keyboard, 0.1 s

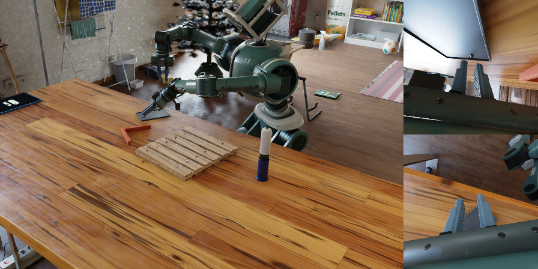R -180 700 1980, 1 100 -1, 99 -1 -10, 23. L -251 799 1787, -76 65 -1, 0 -1 -100, 14. Base. Camera 1592, 1 45 89, 100 -2 0

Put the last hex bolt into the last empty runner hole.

L> f2
